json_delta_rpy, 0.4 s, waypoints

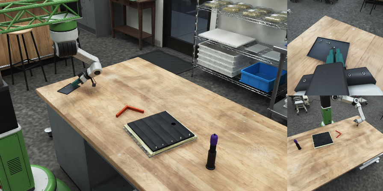R 551 441 29, -59 56 -57, 69 73 1, 9. Base. Camera -331 -1471 1077, 55 68 -49, 77 -63 -1

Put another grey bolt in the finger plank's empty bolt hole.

{"arm": {"position": {"x": 0.7, "y": -0.7, "z": -4.5}, "rotation": {"roll": 0.1, "pitch": 0.5, "yaw": 0.1}}}
